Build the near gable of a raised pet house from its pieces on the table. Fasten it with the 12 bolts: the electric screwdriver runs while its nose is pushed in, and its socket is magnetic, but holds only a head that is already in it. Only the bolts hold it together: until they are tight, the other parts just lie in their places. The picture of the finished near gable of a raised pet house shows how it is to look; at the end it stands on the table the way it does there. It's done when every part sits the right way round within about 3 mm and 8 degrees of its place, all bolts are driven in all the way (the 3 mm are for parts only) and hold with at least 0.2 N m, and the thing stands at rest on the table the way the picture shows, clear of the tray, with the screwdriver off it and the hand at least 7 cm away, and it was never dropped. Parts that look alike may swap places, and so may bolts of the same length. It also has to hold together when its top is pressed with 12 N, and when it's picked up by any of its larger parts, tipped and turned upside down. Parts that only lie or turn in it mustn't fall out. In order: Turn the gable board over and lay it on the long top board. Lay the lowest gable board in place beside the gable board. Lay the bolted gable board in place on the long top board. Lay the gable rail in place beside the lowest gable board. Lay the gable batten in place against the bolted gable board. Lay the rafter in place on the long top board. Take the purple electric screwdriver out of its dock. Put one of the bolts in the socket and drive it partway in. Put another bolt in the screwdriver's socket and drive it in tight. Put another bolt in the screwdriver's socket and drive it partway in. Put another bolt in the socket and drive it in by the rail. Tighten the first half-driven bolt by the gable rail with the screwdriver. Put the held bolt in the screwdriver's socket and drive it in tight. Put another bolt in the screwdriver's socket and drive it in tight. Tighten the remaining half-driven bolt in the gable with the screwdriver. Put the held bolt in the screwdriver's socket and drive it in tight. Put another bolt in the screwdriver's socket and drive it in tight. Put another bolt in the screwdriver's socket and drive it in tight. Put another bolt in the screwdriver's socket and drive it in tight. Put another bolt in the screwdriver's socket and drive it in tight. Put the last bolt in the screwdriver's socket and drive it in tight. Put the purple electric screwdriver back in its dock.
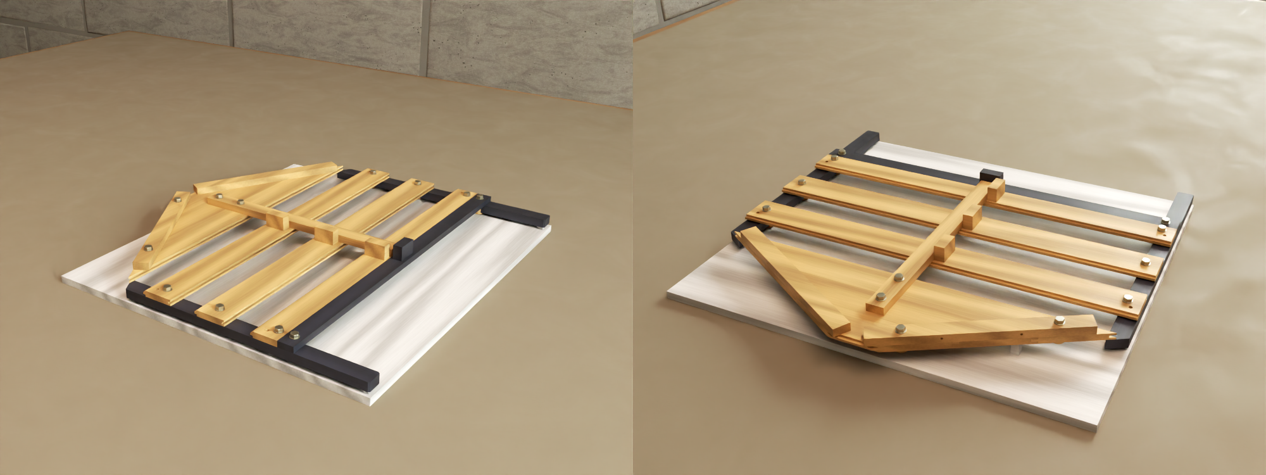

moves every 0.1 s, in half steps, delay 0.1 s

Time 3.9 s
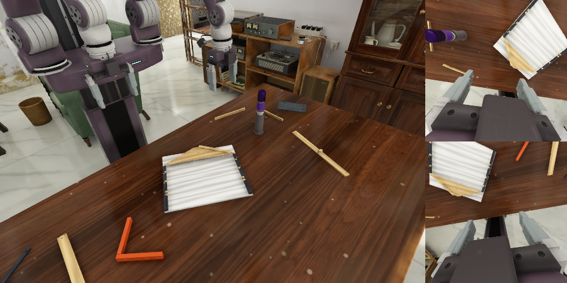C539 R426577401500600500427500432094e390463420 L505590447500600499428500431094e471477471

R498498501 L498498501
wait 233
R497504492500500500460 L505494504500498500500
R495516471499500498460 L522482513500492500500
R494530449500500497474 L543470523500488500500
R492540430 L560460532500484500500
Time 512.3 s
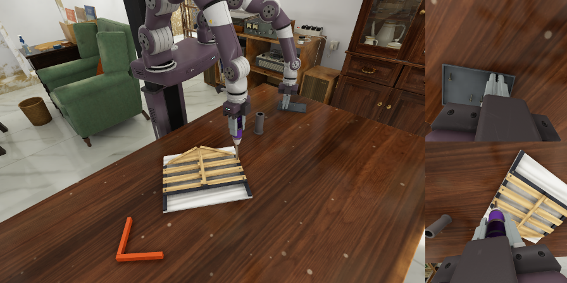C539 R516623417502600499435501424035e486507442 L590662520494598481406501534005e561545541

L501500504508500497500
L498502504512500496500
L498500504518500494500
R497504502 L500502503520500493500
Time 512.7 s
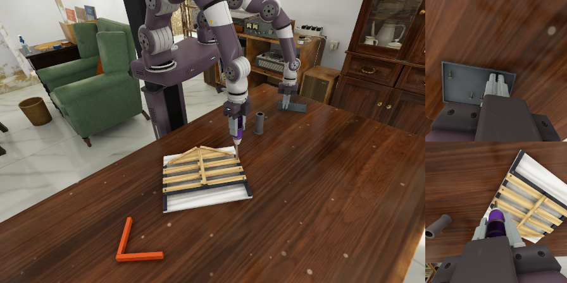C539 R517623417502600499435500424035e486507442 L590663521496599489406501534005e561544538

L500502500515500494500
L500502500
R496502501
L498502501
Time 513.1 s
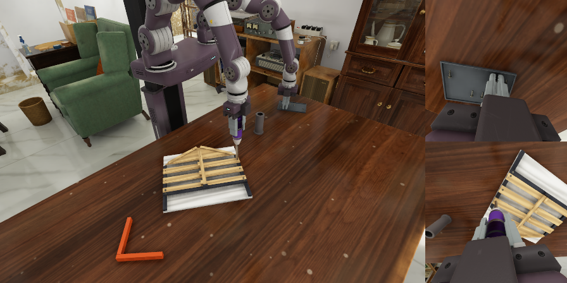C539 R517623417502600499435501424035e486507442 L591663522500600497406501534005e560544535

hold
hold
L498502501500500500495
hold
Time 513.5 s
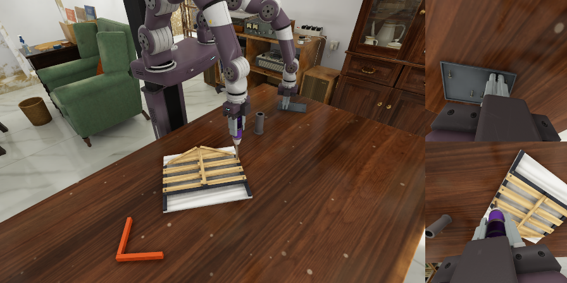C539 R516623417502600499435501424035e486507442 L591663522500600497406501534005e560544535

hold
hold
R500502503
R498498501
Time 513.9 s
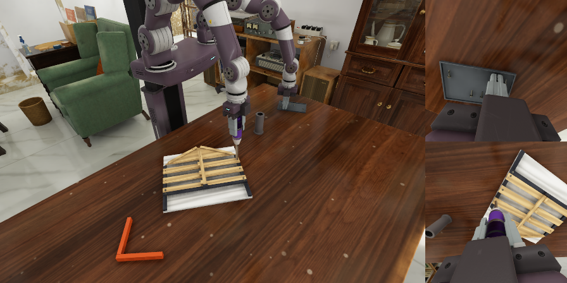C539 R516623417502600499435501424035e486507442 L590663522500600498406501534001e560544535

R498496501
hold
hold
hold
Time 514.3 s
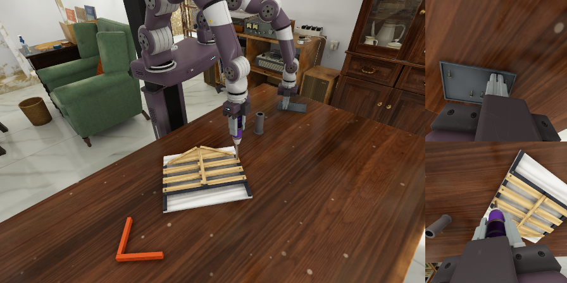C539 R516622417502600499435501424035e486507443 L590663522500600498406501534002e560544535

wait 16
L500500500
R498500501 L500480500
R498502501 L500458500
R498506501 L497448500
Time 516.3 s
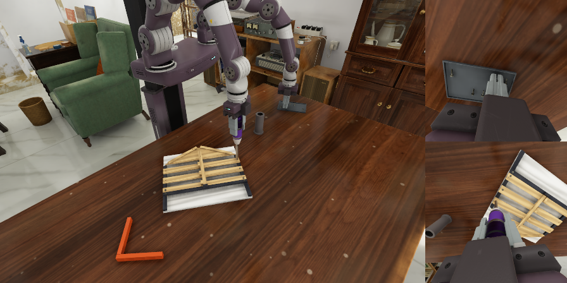C539 R517622417502600499435501424035e486507443 L591659521500600497406501534002e559540535

R498508501 L497450500
L498468501
hold
R498504501
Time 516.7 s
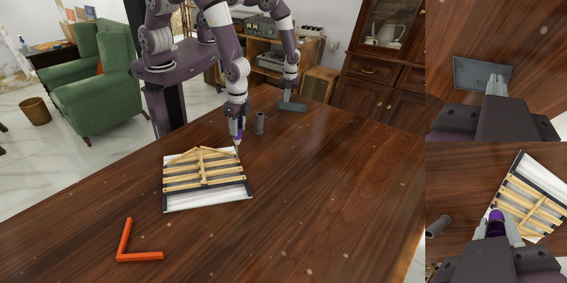C539 R517623417502600499435501424035e486507442 L591652522500600497406501534002e558534535

hold
R497506502
hold
hold
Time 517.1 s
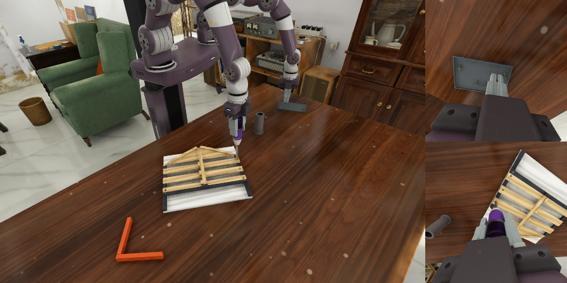C539 R517623417502600499435500424035e486507442 L591652522500600497406501534002e558535535

hold
hold
R496504501
hold
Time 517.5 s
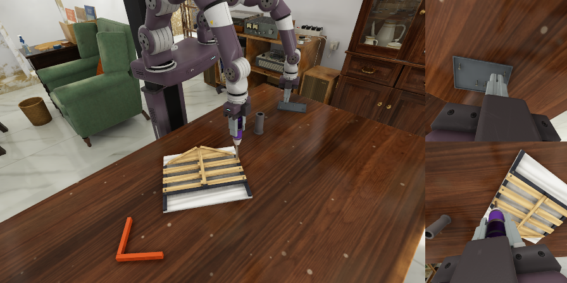C539 R517623417502600499435501424035e486507442 L591652522500600497406501534002e558535535

R497504502
hold
R498506501
hold
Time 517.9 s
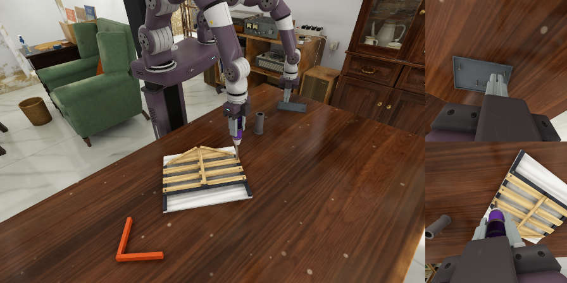C539 R517623417502600499435500424035e486507442 L591652522500600497406501534002e558535535

hold
hold
hold
hold
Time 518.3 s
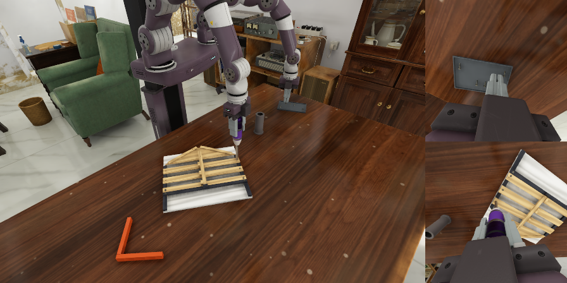C539 R517624417502600499435501424035e486508442 L591652522500600497406501534002e558535535

hold
hold
hold
hold
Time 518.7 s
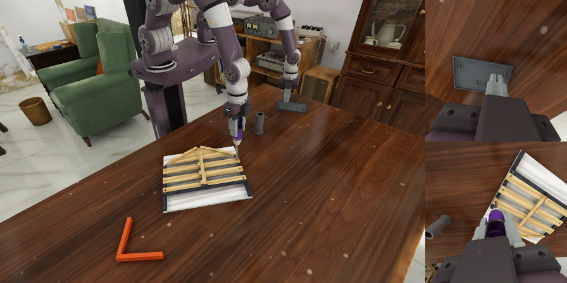C539 R517624417502600499435501424035e486508442 L591652522500600497406501534002e558535535

hold
hold
R498504501
hold
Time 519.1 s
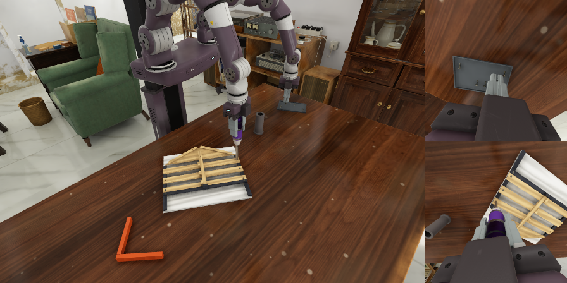C539 R517624417502600499435500424035e487508442 L591652522500600497406501534002e558535535

hold
R498498501
R498494501
R498494501
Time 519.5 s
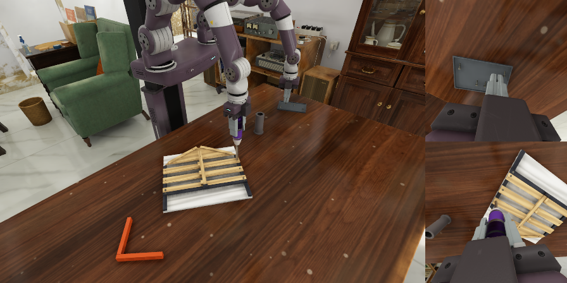C539 R517623417502600499435500424035e486507442 L591652521500600497406501534002e558535535

hold
hold
hold
hold
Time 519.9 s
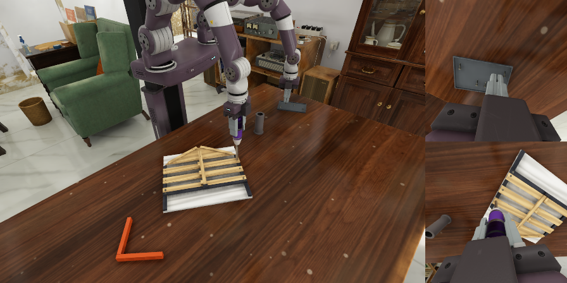C539 R517623417502600499435500424035e486507443 L591652521500600497406501534002e558534536

hold
hold
hold
hold
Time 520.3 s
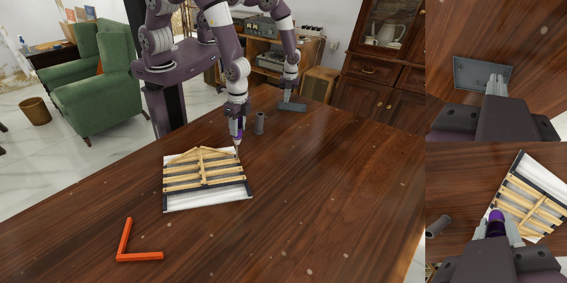C539 R517623417502600499435500424035e486507443 L591652521500600497406501534002e558534536

hold
hold
hold
hold
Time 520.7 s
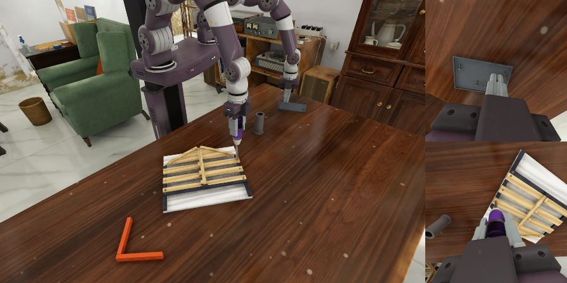C539 R517623417502600499435500424035e486507443 L591652521500600497406501534002e558534536

hold
hold
hold
hold
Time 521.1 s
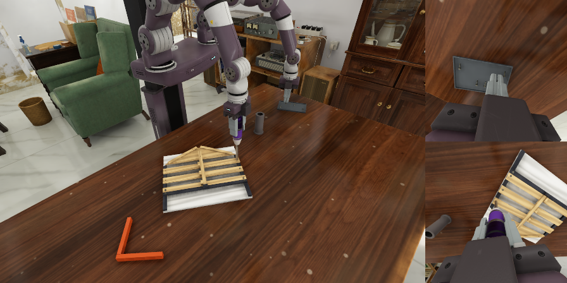C539 R517623417502600499435500424035e486507443 L591652521500600497406501534002e558534536

hold
hold
hold
hold
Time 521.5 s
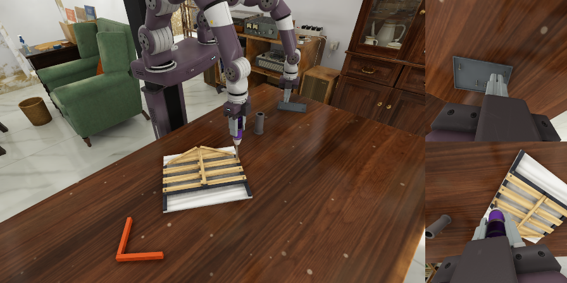C539 R517623417502600499435500424035e486507443 L591652521500600497406501534002e558534536

hold
hold
hold
hold
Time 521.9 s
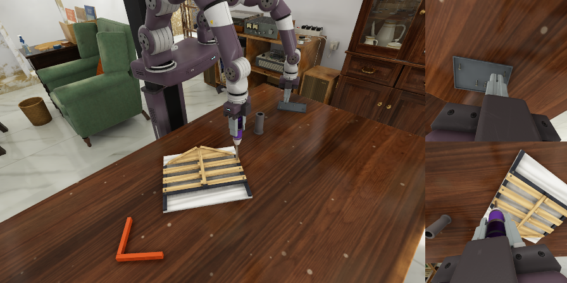C539 R517623417502600499435500424035e486507443 L591652521500600497406501534002e558534536

hold
hold
hold
hold
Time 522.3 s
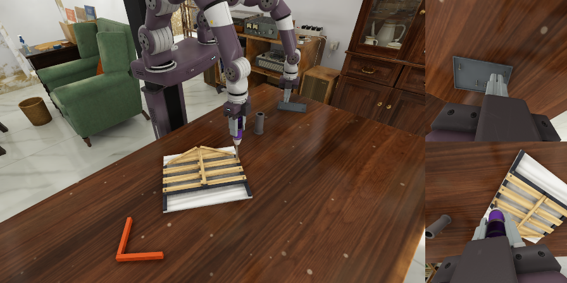C539 R517623417502600499435500424035e486507443 L591652521500600497406501534002e558534536

hold
hold
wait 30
R497496500
R494496495505500496500
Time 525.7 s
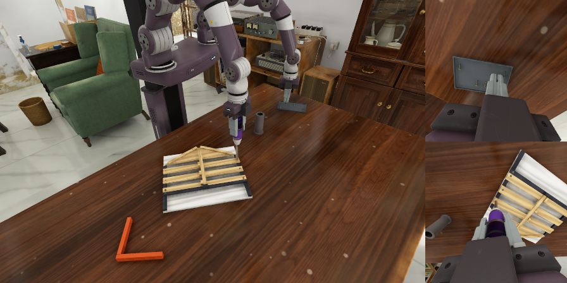C539 R517623417502600499435501424035e486507442 L591652521500600497406501534002e558534535

R487496490510500493500
R482496483513502490500
R477496477516502488500
R473500471518500487500
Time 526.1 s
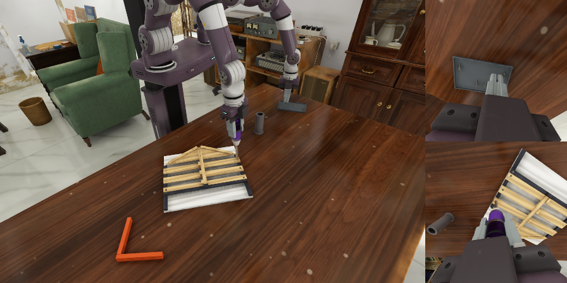C539 R514623414509599509435513425035e481508436 L591652521500600497406501534002e558534536

R471504469519500485500
R469506469521500484500
R469506469521500484500
R472502473515500486500
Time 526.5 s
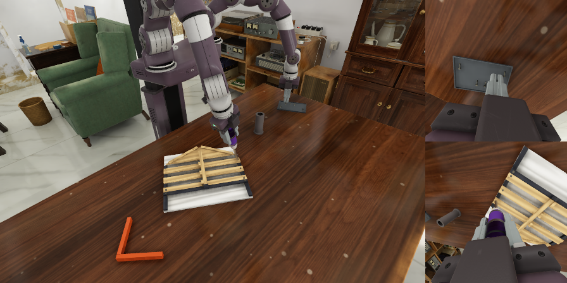C539 R509625408524594525439534429034e473514426 L591652521500600497406501534002e558534536

R481498482510500490500
R488490491505500496500
R493482498
R494462499
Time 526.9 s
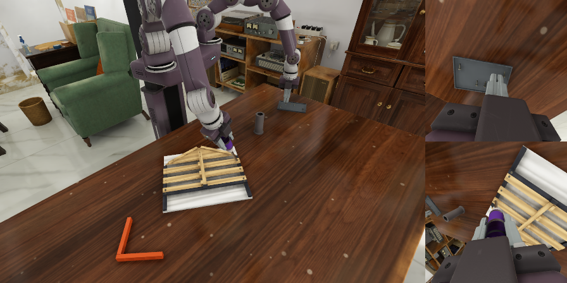C539 R506624404529591531441542431035e470516423 L591652521500600497406501534002e558534535

R492442496500502500500
R474438482496512505500
R453448468493520510500
R441466459491526512500
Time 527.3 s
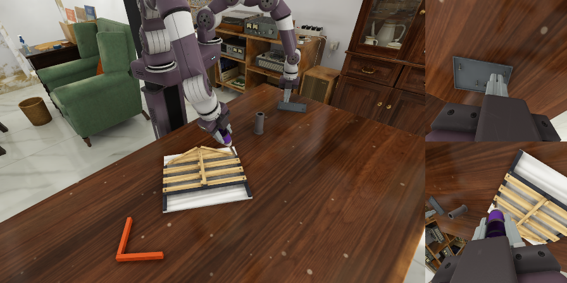C539 R502614401528592527436539434035e465507427 L591652521500600497406501534002e558534535

R435482457490528513500
R432492456491530514500
R430494460491530514500
R426494466492530516500
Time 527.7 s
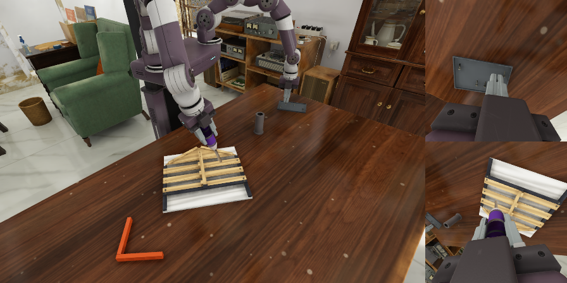C539 R488611392524596516420529447035e458504427 L591652521500600497406501534002e558535536

R423492468492530516500
R423492471491530514500
R421494472492530516500
R422496476492530516500
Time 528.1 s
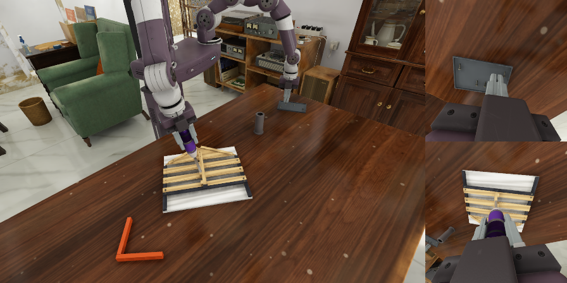C539 R472610385516599506408516465035e452501427 L591652521500600497406501534002e558535536

R421498479492530516500
R421502485494530515500
R423510488495530516500
R445522494497520512500
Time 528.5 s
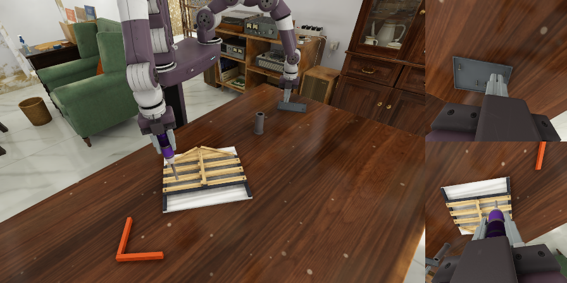C539 R455611381505600499401505486035e447501427 L591652521500600497406501534002e558535535

R473528498498510507500
R490522500
R497510502
R500502503
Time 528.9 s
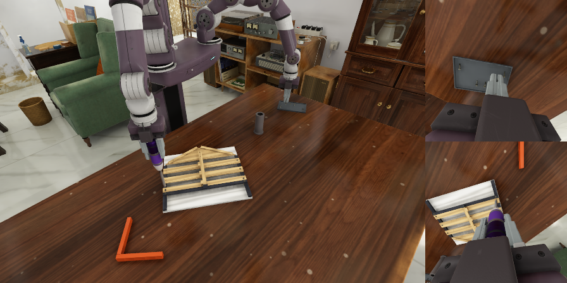C539 R450617380500600498400500493035e446504424 L591652521500600497406501534002e558535535

R498500504
hold
hold
hold
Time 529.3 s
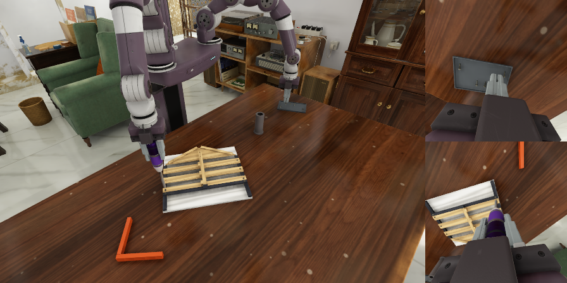C539 R450617380500600498400500493035e446505424 L591652521500600497406501534002e558535535

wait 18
R500500503
R496510505
R496516505
R496512505
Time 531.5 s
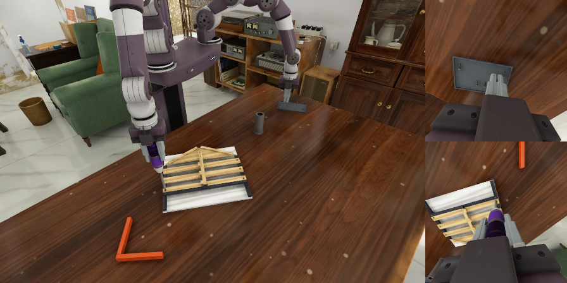C539 R449620380500600498400500493035e446506423 L591652521500600497406501534002e558535535

R498506504
R500502503
R500502503
R501506502
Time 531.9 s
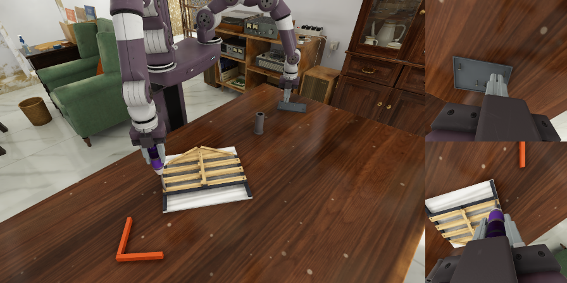C539 R449621380500600498400500493035e446507422 L591652521500600497406501534002e558535535

R501508502
R501510502
hold
hold
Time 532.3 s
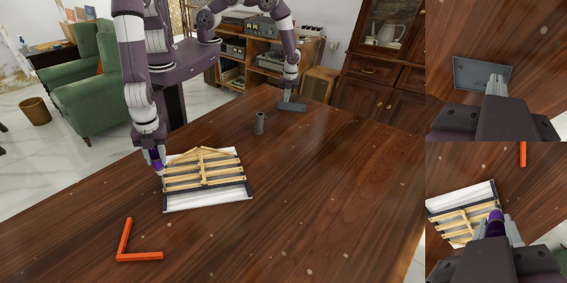C539 R450622380500600498400500493035e446508421 L591652521500600497406501534002e558535535

R500504503
hold
R499504506
R498504504
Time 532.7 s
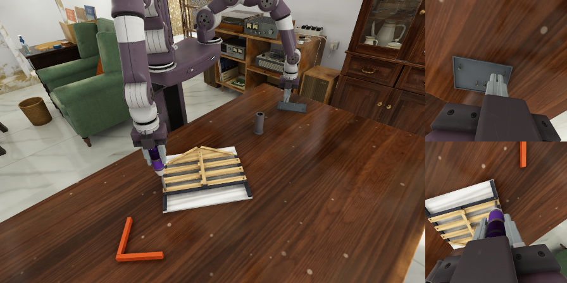C539 R450623380500600497400500493035e446508422 L591652521500600497406501534002e558535535

R497504502
hold
R496504501
R497506500
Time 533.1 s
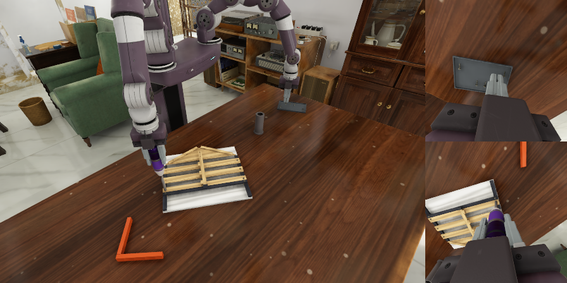C539 R449623380501600498400500493035e446508421 L591652521500600497406501534002e558535535

R500506500
R501504502
hold
hold
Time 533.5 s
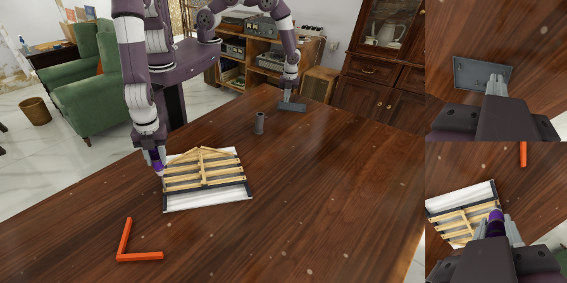C539 R450623380500600498400500493035e446509421 L591652522500600497406501534002e558535535

hold
hold
R498504501
hold
